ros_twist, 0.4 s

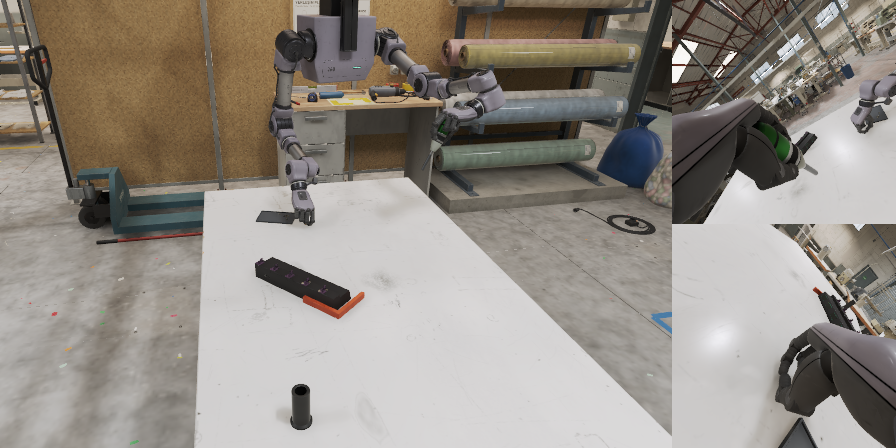R 362 -315 4, 3 -10 -99, 100 -6 3, 0, tips 15 40 108, 21 51 109, 5 44 67, -12 42 59, -27 39 54. L 649 54 385, -6 -47 -88, 8 88 -47, 29, tips 15 -24 124, 22 -68 126, 5 -68 126, -12 -43 56, -28 -40 51. Base. Camera 1844 -993 831, -78 43 -45, 47 88 2

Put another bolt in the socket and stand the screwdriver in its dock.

right_twist: {linear: {x: -0.002, y: 0.000, z: 0.046}, angular: {x: 0.00, y: 0.00, z: 0.00}}
right_gripper: {position: 0.001}
right_thumb: {thumb_x: 0.000, thumb_y: 0.003, thumb_z: -0.002}
right_index: {index_x: 0.000, index_y: 0.000, index_z: 0.000}
right_middle: {middle_x: 0.000, middle_y: 0.000, middle_z: 0.000}
right_ring: {ring_x: 0.000, ring_y: 0.000, ring_z: 0.000}
right_little: {little_x: 0.000, little_y: 0.000, little_z: 0.000}
left_twist: {linear: {x: 0.000, y: 0.000, z: 0.000}, angular: {x: 0.00, y: 0.00, z: 0.00}}
left_gripper: {position: 0.014}
left_thumb: {thumb_x: 0.003, thumb_y: -0.013, thumb_z: -0.010}
left_index: {index_x: 0.000, index_y: 0.007, index_z: -0.003}
left_middle: {middle_x: 0.000, middle_y: 0.007, middle_z: -0.005}
left_ring: {ring_x: 0.000, ring_y: 0.000, ring_z: 0.000}
left_little: {little_x: 0.000, little_y: 0.000, little_z: 0.000}
cmd_vel: {linear: {x: 0.000, y: 0.000}, angular: {z: 0.000}}
